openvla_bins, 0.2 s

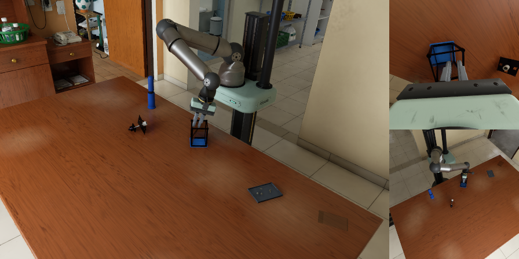R 10 -24 1451, -28 82 50, -96 -22 -18, 14. Base. Camera 848, 4 -85 -53

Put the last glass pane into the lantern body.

130 124 126 127 117 146 46 128 128 128
